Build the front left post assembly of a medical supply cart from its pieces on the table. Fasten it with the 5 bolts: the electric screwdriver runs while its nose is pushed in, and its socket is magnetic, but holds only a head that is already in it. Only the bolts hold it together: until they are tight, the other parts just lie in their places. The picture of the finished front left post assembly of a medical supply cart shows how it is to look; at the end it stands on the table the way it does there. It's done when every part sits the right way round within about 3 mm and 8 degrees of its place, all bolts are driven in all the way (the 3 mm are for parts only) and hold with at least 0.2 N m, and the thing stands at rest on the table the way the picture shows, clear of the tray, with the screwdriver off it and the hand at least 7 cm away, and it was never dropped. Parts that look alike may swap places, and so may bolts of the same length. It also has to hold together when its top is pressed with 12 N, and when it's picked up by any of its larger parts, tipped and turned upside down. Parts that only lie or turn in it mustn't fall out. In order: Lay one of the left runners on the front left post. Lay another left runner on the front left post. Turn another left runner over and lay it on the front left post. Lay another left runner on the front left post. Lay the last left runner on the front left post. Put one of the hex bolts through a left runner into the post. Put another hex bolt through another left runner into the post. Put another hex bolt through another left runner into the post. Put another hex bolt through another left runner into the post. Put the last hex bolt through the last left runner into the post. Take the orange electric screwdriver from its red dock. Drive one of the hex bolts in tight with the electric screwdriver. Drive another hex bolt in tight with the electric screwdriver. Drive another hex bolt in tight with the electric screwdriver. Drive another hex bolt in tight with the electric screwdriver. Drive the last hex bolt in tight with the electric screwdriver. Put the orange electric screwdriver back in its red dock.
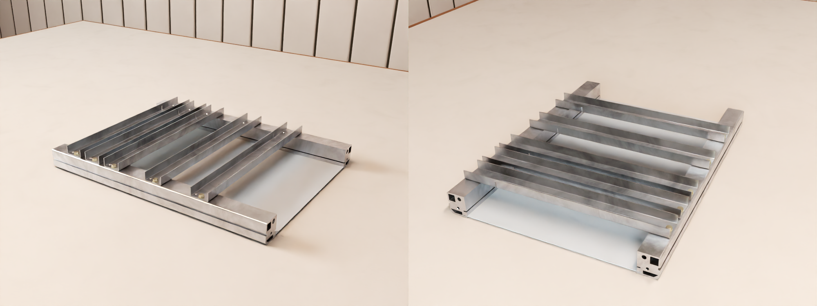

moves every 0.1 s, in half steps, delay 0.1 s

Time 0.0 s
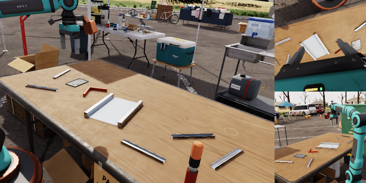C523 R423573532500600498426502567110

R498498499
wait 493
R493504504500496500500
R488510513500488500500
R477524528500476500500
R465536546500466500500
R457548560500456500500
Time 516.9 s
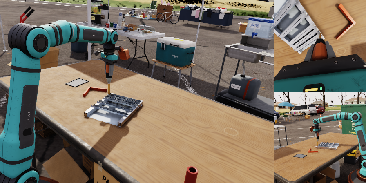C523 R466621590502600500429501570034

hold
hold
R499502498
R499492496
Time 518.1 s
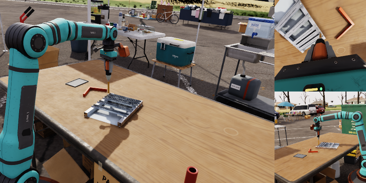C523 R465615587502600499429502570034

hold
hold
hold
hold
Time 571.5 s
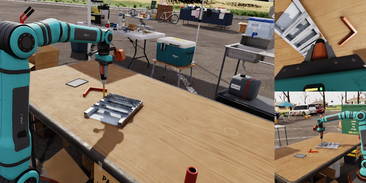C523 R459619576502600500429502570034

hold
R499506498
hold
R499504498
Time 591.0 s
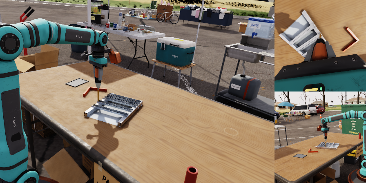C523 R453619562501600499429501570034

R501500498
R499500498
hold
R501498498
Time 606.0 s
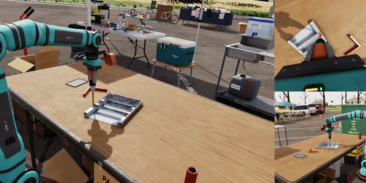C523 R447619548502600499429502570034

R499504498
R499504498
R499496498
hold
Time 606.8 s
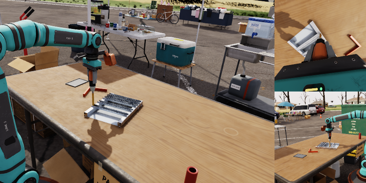C523 R447619548502600499429502570034

hold
hold
hold
R498496499
hold
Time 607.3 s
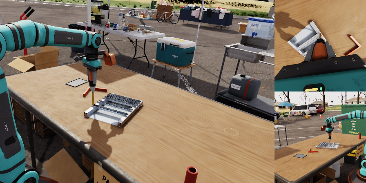C523 R447619547502600499429502570034

hold
R497496495
R496496493
R497496491
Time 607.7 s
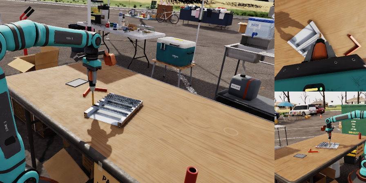C523 R447619548502600500429502570034

R498496491
hold
hold
R498496499
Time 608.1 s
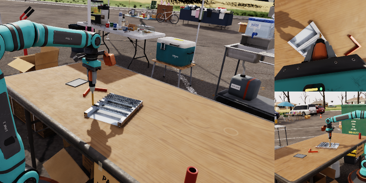C523 R447619547502600500429501570034

R499496502
hold
hold
R500496500
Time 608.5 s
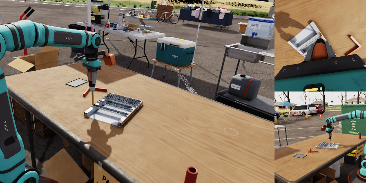C523 R447619547502600499429502570034

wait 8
R499500498
R499506498
R499510498
R499514498
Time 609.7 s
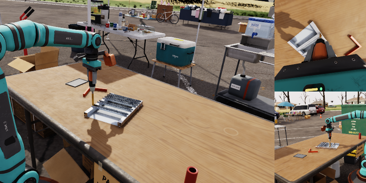C523 R447620547502600499429502570034

R499510498
hold
hold
hold
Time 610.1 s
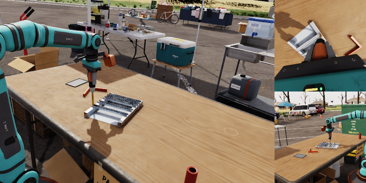C523 R447620547502600499429502570034

R499506498
hold
R499506498
hold
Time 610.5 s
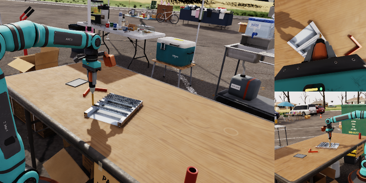C523 R447621547502600500429502570034

R499506498
hold
hold
hold
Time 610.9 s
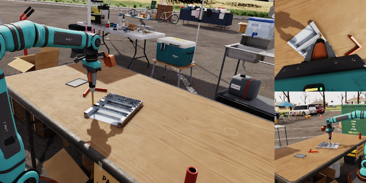C523 R447621547502600500429502570034

R499506498
hold
hold
hold
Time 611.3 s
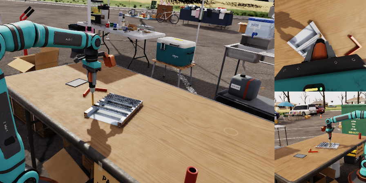C523 R447621547502600500429502570034

hold
hold
R499506498
hold
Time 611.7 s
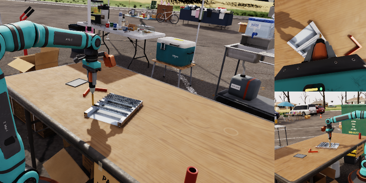C523 R447621547502600500429502570034

hold
hold
hold
R498506499
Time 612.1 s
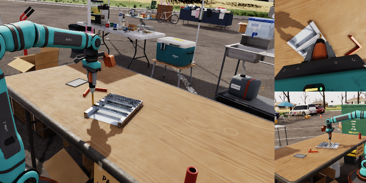C523 R447621547502600500428502569034

hold
hold
hold
hold
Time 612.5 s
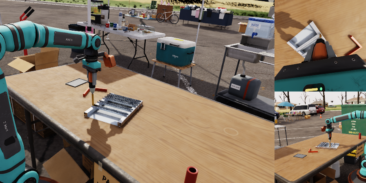C523 R447621547502600499429502570034

hold
hold
hold
hold
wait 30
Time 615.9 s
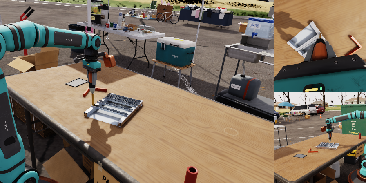C523 R447621547502600499429502570034

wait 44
R499494498
R499478498
R504450493
R512422487
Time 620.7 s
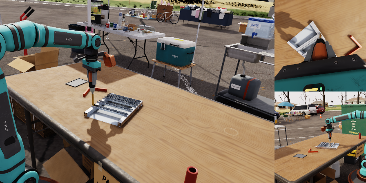C523 R447620547502600499429502570034

R531406466
R555412442
R574434416
R584456396
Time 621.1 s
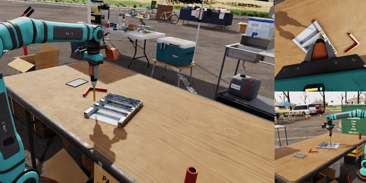C523 R451608543501600499429501570034

R587470386
R585476384
R585480384
R588484382
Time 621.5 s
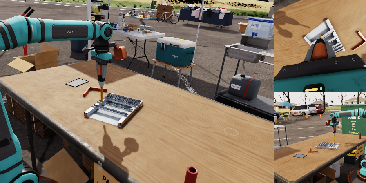C523 R464603526501600500429501570034

R590484381
R592482377
R593482378
R593484378
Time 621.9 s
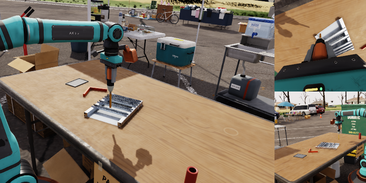C523 R478601508501600500429501570034

R595484380
R594482384
R594480384
R593476386
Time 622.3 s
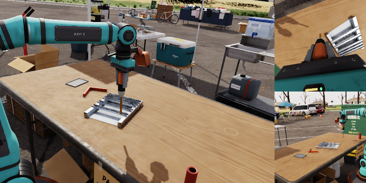C523 R493598489500600500429501570034

R592476384500500500500
R592476384
R590480381
R589482379
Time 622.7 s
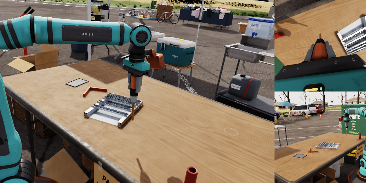C523 R507595471500600500429500570034

R587482378
R588480382
R589482385
R591486387
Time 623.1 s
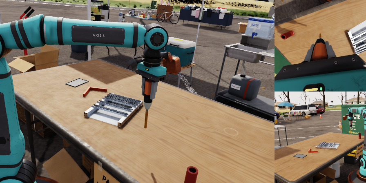C523 R521593452500600500429500570034

R591486386
R592482384
R589478385
R586480388
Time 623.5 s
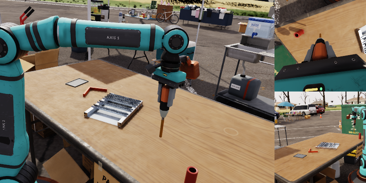C523 R534591437500600500429500570034

R586482388
R589484387
R583498391
R573520403
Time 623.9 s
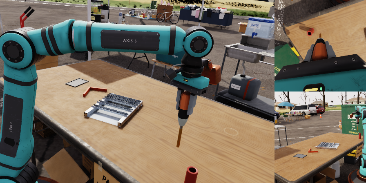C523 R549588417499600500429500571034

R553552428
R532580455
R512602481
R499610496
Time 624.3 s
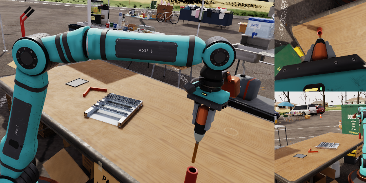C523 R559594404499600500429500570034

R491606502
R491592503
R491572502
R496552501
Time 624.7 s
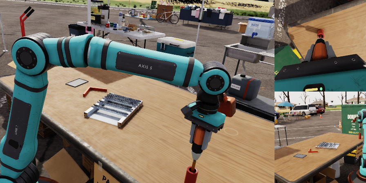C523 R559612403499600499429500570034

R498532499
hold
hold
hold
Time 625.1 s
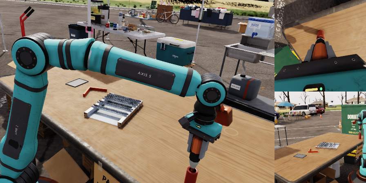C523 R559619403499600499429500570034

R498496499
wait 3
R498496501
R498502501
R499506502
R499510502
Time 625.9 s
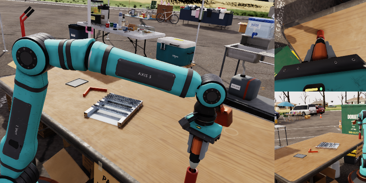C523 R559620404499600499429500570034

R499510502
R499510502
R500508500
R500508500
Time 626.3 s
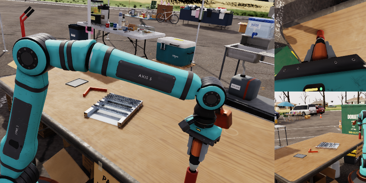C523 R560622404499600499429500570034

R498506499
R498508501
R498508501
R499510502
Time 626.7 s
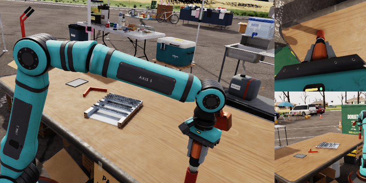C523 R560624404499600499429500570034

R499508502
hold
hold
hold
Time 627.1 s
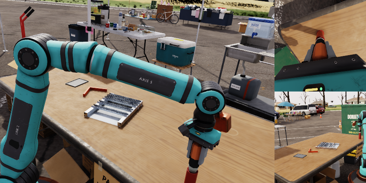C523 R560626404499600499429500570034

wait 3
R498504499500500500526
hold
R498502499
hold
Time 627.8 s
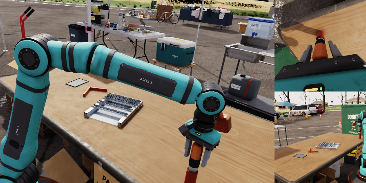C523 R560627404499600499429499570060

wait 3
R498486499
R499472498
R499446498
R496420499
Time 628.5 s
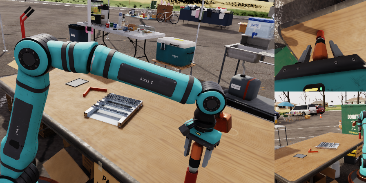C523 R560625404499600499429500570060

R498400501
R497392503
R497388503
R495388503
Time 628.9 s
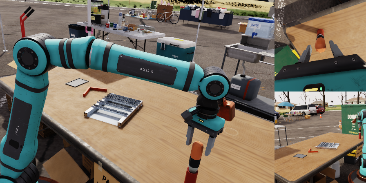C523 R560612404499600499429500570060

R494396500
R494408500
R496430499
R497448497
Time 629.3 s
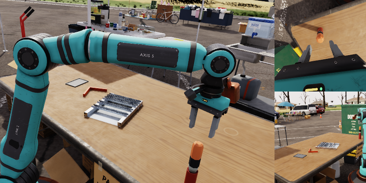C523 R560596404499600499429500570060

R497468497
hold
hold
hold
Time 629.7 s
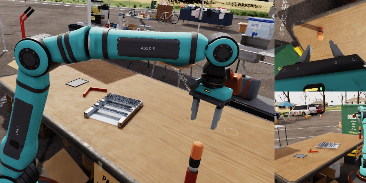C523 R560589404499600499429500570060

hold
hold
hold
hold
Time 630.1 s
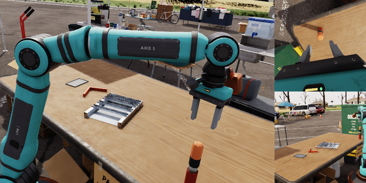C523 R560589404499600499429500571060

hold
hold
hold
hold
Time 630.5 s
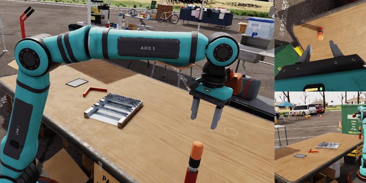C523 R560589404499600499429500571060

done
